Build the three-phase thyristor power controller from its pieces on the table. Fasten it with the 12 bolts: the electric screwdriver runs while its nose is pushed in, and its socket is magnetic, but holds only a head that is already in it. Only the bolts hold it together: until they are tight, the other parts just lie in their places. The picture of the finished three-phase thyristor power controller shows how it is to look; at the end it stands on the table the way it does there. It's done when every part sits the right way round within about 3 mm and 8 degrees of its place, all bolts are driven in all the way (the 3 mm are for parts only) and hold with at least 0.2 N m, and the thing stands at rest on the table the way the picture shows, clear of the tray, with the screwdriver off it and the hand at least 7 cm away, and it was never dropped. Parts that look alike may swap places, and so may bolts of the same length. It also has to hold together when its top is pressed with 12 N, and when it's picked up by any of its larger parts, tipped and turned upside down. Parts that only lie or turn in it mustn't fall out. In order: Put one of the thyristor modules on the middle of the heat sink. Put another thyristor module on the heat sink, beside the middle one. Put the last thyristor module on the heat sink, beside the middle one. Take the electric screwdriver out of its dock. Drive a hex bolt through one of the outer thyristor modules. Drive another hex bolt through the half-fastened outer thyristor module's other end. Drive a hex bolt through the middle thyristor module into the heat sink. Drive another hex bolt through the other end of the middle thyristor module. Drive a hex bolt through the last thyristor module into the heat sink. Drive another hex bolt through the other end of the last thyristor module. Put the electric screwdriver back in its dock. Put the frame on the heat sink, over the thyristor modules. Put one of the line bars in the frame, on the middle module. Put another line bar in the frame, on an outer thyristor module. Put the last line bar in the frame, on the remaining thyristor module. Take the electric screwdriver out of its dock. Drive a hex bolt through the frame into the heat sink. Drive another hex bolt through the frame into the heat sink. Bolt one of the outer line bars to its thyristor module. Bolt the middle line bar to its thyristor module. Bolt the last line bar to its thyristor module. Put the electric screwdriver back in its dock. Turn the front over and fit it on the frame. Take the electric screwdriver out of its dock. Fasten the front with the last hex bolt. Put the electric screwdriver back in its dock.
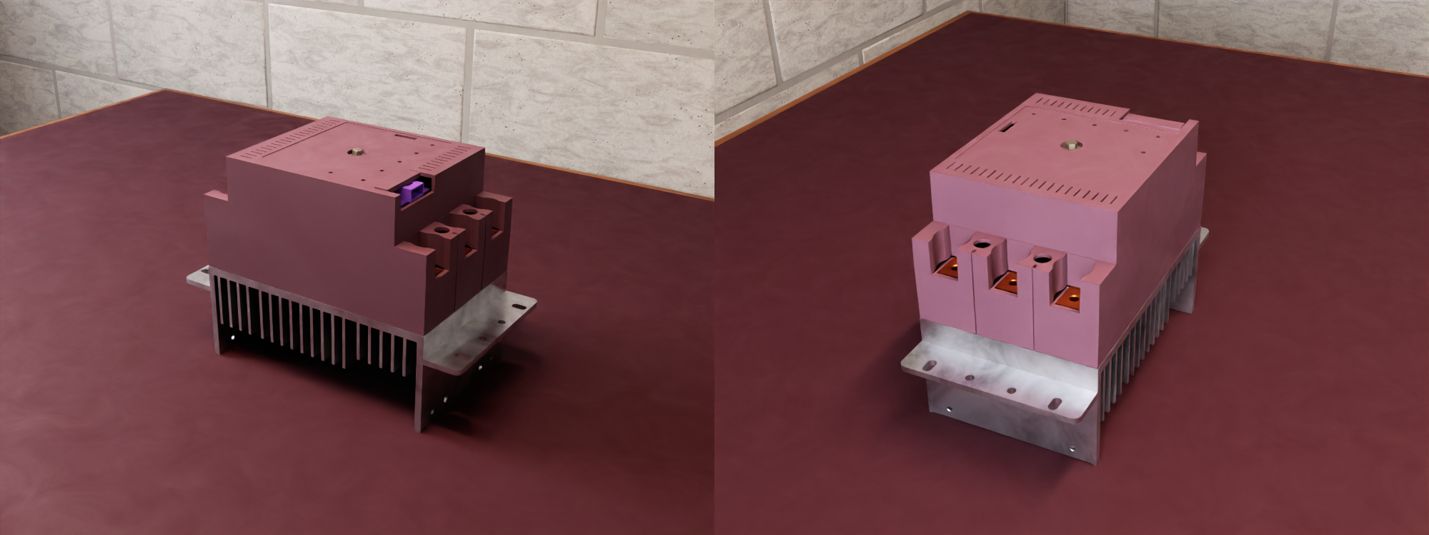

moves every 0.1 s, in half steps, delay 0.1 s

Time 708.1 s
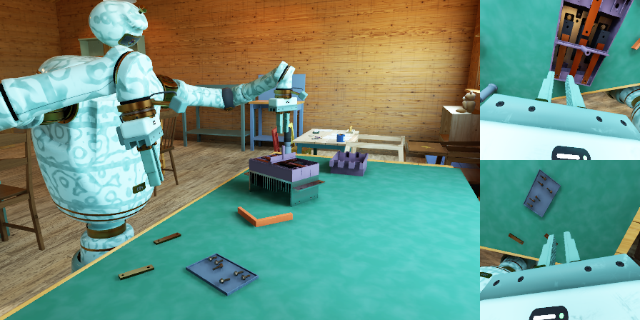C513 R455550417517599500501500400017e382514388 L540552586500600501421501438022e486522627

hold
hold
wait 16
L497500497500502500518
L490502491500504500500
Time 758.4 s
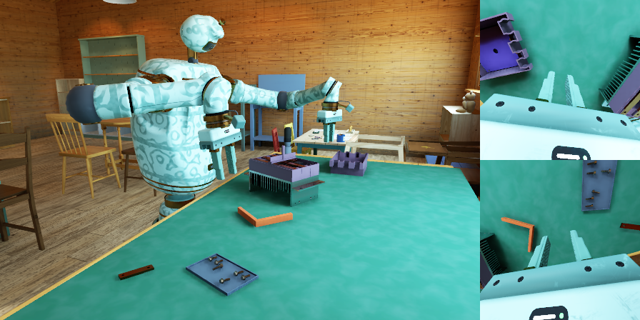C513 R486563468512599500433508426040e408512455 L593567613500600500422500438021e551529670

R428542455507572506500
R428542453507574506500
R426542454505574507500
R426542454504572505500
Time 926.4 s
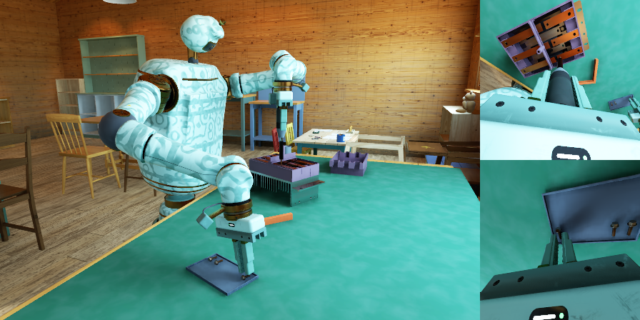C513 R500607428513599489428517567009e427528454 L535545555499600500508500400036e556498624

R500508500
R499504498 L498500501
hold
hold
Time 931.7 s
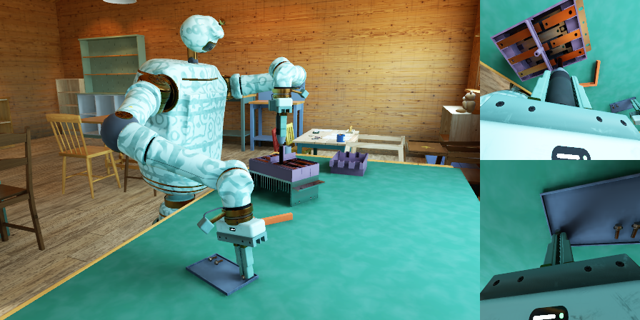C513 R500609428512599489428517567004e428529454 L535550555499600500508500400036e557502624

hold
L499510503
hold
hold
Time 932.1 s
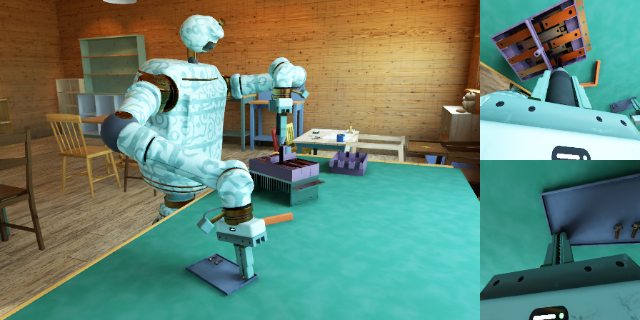C513 R500609428512599489428517567004e428529454 L535550555499600499508499400036e557502624

L498510501
hold
hold
L498510501
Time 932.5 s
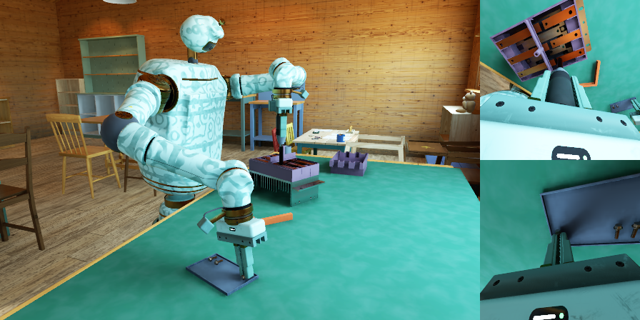C513 R500609428512599489428517567004e428529454 L535551555499600499508500400036e557502624

hold
hold
L498510501
hold
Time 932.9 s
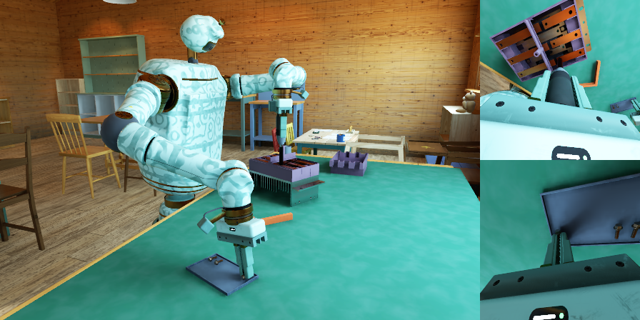C513 R500609428512599489428517567004e428529454 L535551555499600500508500400036e557502624

L499510503
hold
hold
L498512501
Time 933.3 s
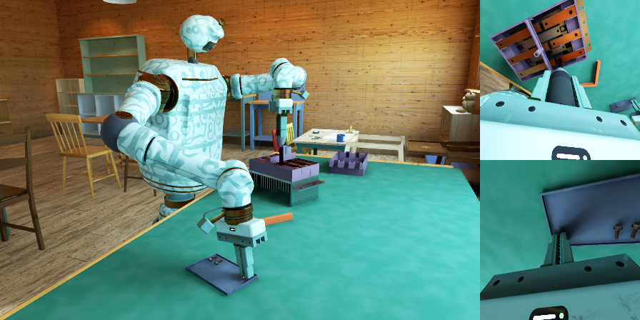C513 R500609428512599489428517567004e428529454 L535551555499600499508499400036e557502624

L498510501
hold
hold
hold
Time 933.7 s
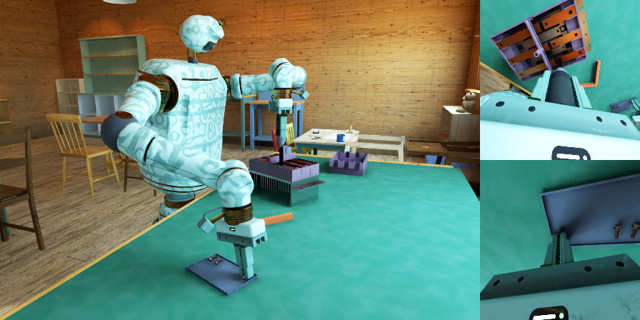C513 R500609428512599489428517567004e428529454 L535551555499600499508500400036e557502624

hold
hold
hold
Le491442504
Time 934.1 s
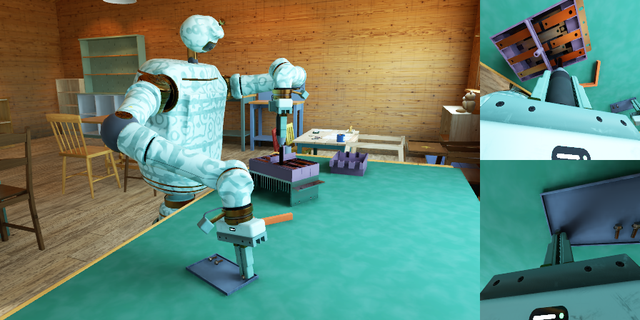C513 R500609428513599489428517567004e428529454 L535551555499600499508500400036e557502624

hold
hold
hold
hold
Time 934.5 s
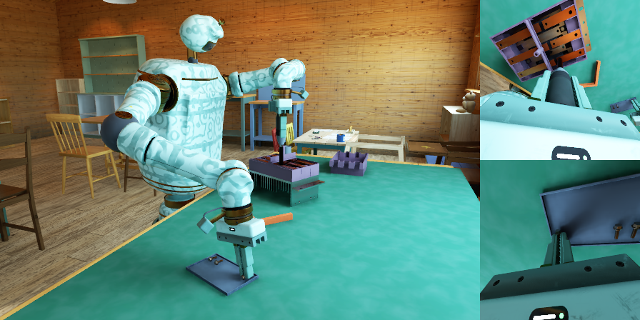C513 R500609428513599489428517567004e428529454 L535551555499600500508500400036e556494625

hold
hold
hold
hold
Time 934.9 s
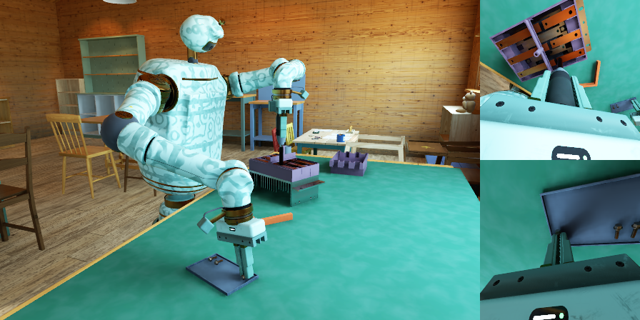C513 R500609428513599489428517567004e428529454 L535551555499600500508500400036e556494625

hold
hold
hold
hold
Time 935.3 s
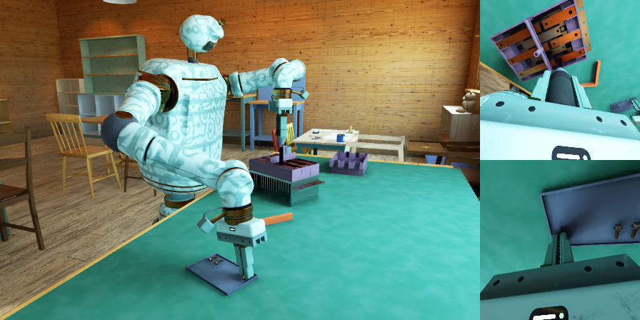C513 R500609428513599489428517567004e428529454 L535551555499600500508500400036e556494625

hold
hold
hold
hold
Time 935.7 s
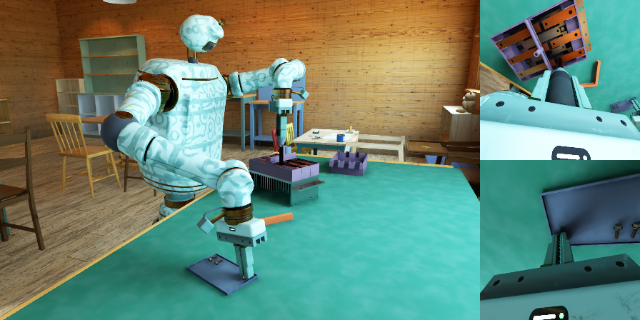C513 R500609428513599489428517567004e428529454 L535551555499600500508500400036e556494625

hold
hold
hold
hold
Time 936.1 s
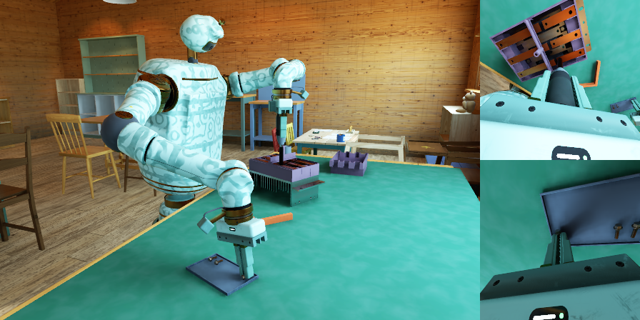C513 R500609428513599489428517567004e428529454 L535551555499600500508500400036e556494625

hold
hold
hold
hold
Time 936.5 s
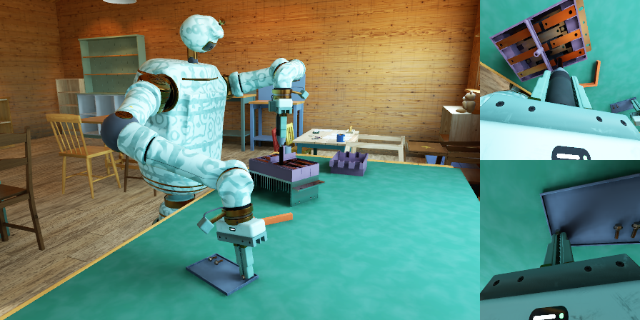C513 R500609428513599489428517567004e428529454 L535551555499600500508500400036e556494625

hold
hold
hold
hold
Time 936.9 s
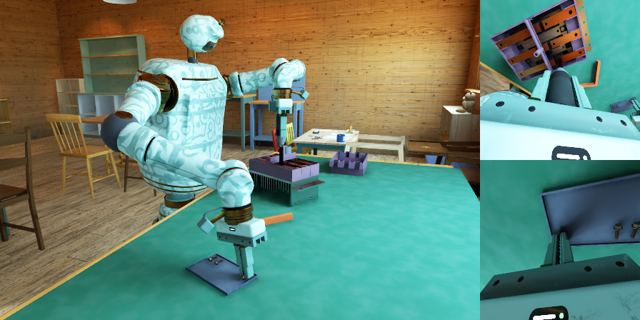C513 R500609428513599489428517567004e428529454 L535551555499600500508500400036e556494625

hold
hold
hold
hold
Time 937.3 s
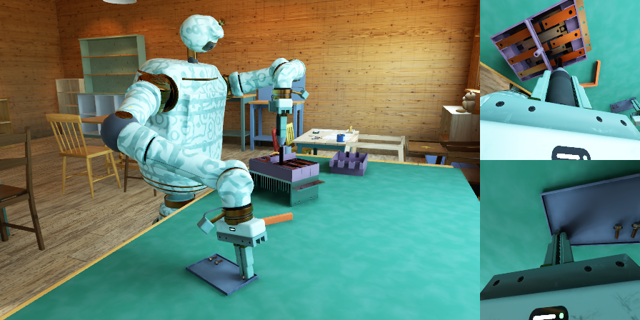C513 R500609428513599489428517567004e428529454 L535551555499600500508500400036e556494625

hold
hold
hold
hold
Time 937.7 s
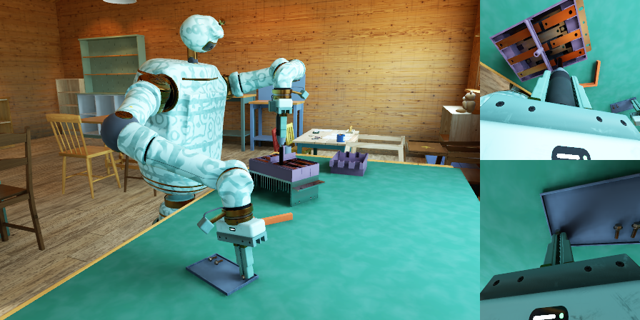C513 R500609428513599489428517567004e428529454 L535551555499600500508500400036e556494625

hold
hold
hold
hold
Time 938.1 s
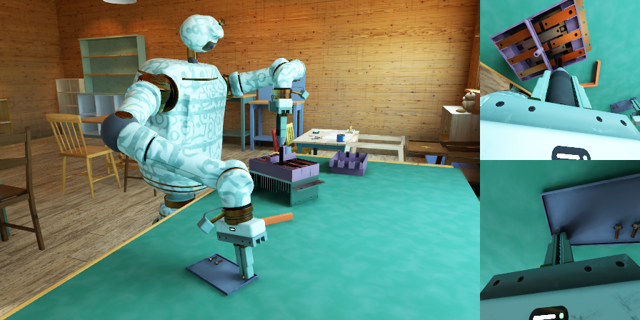C513 R500609428513599489428517567004e428529454 L535551555499600500508500400036e556494625

hold
hold
hold
hold
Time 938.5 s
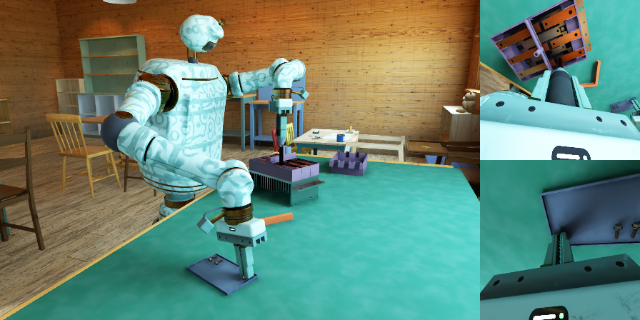C513 R500609428513599489428517567004e428529454 L535551555499600500508500400036e556494625

hold
hold
hold
hold
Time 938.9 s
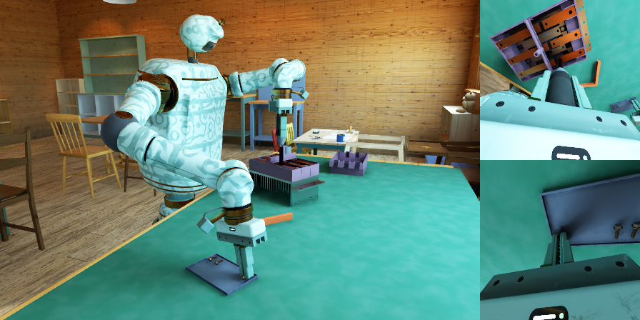C513 R500609428513599489428517567004e428529454 L535551555499600500508500400036e556494625

hold
hold
hold
hold
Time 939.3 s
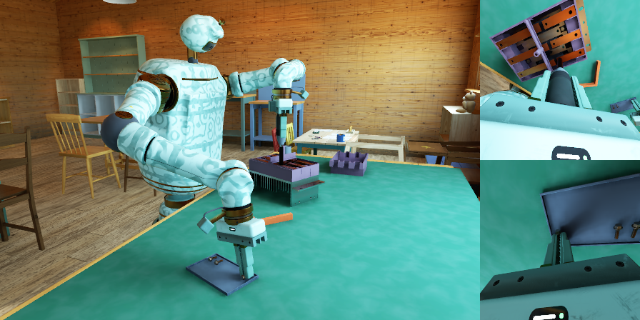C513 R500609428513599489428517567004e428529454 L535551555499600500508500400036e556494625

hold
hold
hold
hold
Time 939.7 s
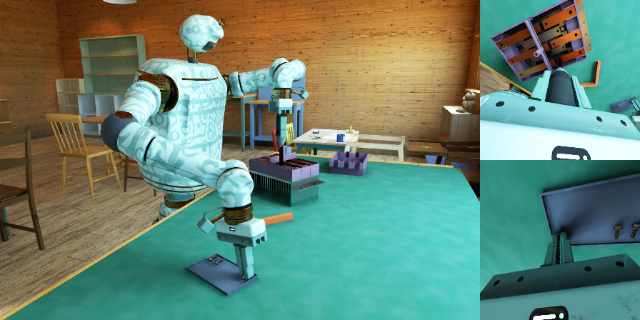C513 R500609428513599489428517567004e428529454 L535551555499600500508500400036e556494625

hold
hold
hold
hold
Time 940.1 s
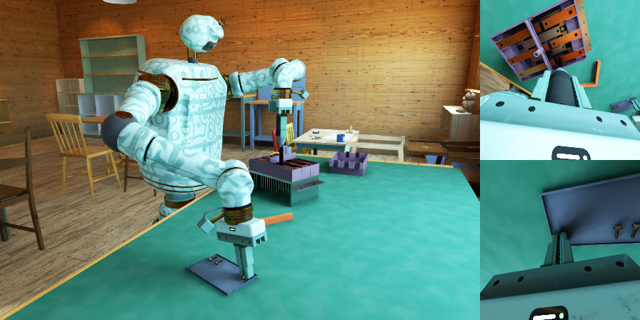C513 R500609428513599489428517567004e428529454 L535551555499600500508500400036e556494625

hold
hold
hold
hold
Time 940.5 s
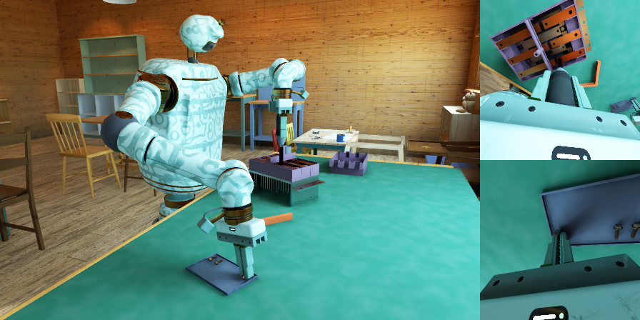C513 R500609428513599489428517567004e428529454 L535551555499600500508500400036e556494625

hold
hold
hold
hold
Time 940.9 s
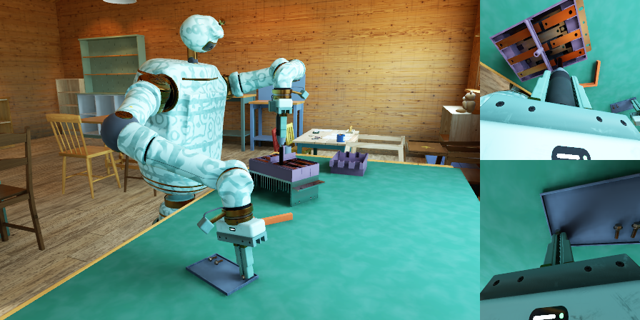C513 R500609428513599489428517567004e428529454 L535551555499600500508500400036e556494625

hold
hold
hold
hold
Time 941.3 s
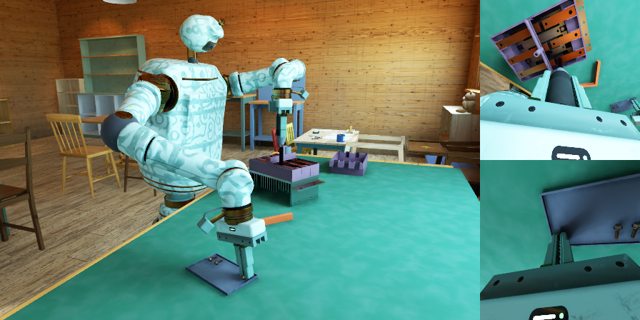C513 R500609428513599489428517567004e428529454 L535551555499600500508500400036e556494625

hold
hold
hold
hold
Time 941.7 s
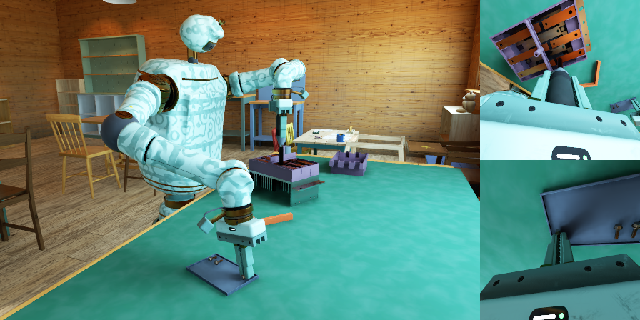C513 R500609428513599489428517567004e428529454 L535551555499600500508500400036e556494625

hold
hold
hold
hold
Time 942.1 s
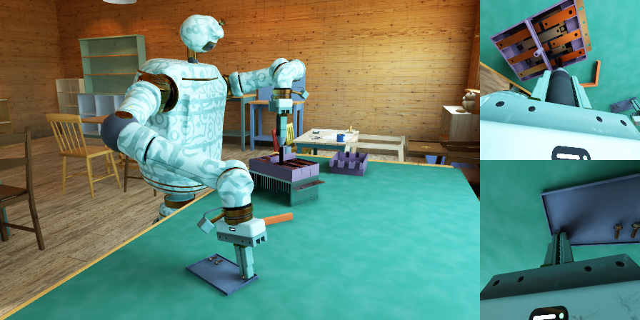C513 R500609428513599489428517567004e428529454 L535551555499600500508500400036e556494625

hold
hold
hold
hold
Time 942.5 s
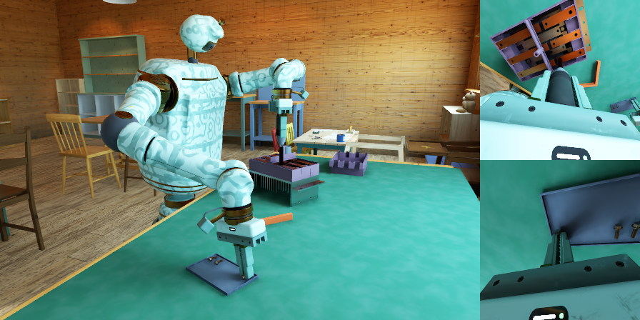C513 R500609428513599489428517567004e428529454 L535551555499600500508500400036e556494625

hold
hold
hold
hold
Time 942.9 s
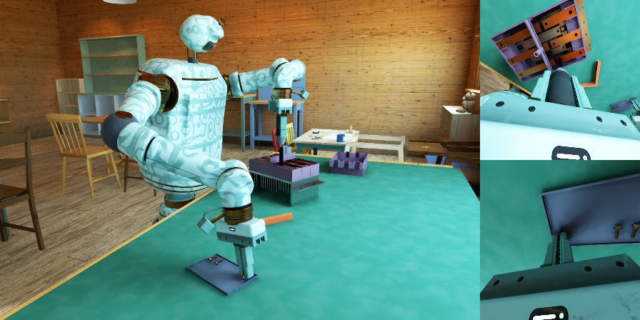C513 R500609428513599489428517567004e428529454 L535551555499600500508500400036e556494625

hold
hold
hold
hold
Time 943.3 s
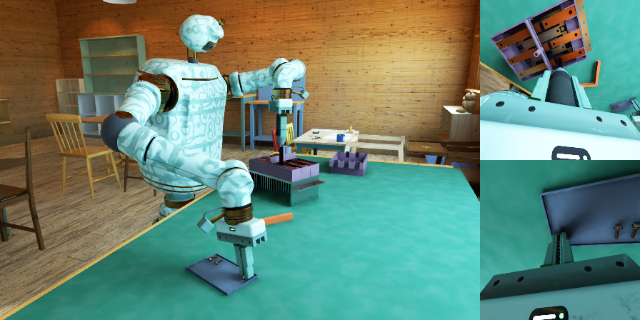C513 R500609428513599489428517567004e428529454 L535551555499600500508500400036e556494625

hold
hold
hold
hold
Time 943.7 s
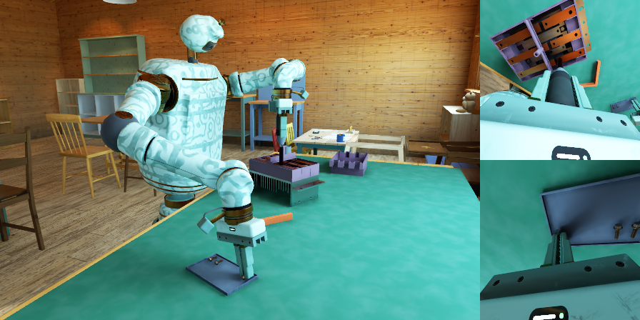C513 R500609428513599489428517567004e428529454 L535551555499600500508500400036e556494625

hold
hold
hold
hold
